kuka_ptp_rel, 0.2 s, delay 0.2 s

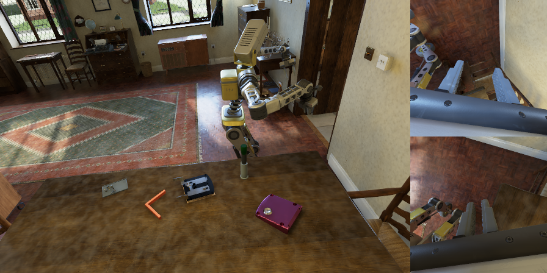R joints 41 93 -29 123 -75 75 -4, 371 -321 285, 29 32 -90, 59 -80 -10, 12. L joints 90 75 -77 115 -77 78 -74, 417 264 283, 22 -35 -91, 87 -35 35, 52. Torso joints 416. Base. Camera -90 -1530 987, -10 82 -57, 99 5 -11

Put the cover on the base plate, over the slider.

R: PTP_REL {A1 0.61, A2 3.01, A3 -1.86, A4 0.86, A5 1.29, A6 -2.13, A7 -0.37}
L: PTP_REL {A1 -0.12, A2 -1.50, A3 -0.04, A4 -0.62, A5 -0.20, A6 -0.04, A7 0.08}
SET_base({forward 49.4, left -2.9, turn_left -6.75})
